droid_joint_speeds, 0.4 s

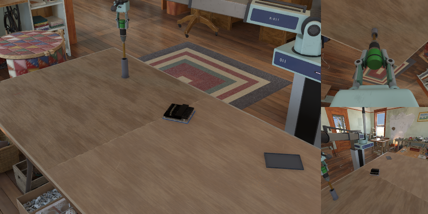R joints 59 97 261 261 0 -97 91, 550 -837 313, 0 -1 -100, 50 -87 1, 35. Torso joints 685. Base. Camera 1782 924 1040, -56 -66 -50, -76 65 -1

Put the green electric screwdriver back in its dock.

[0.00, -0.01, 0.000, 0.000, 0.00, 0.01, 0.00, 0.79, 0.000, 0.000, 0.000, 0.000]
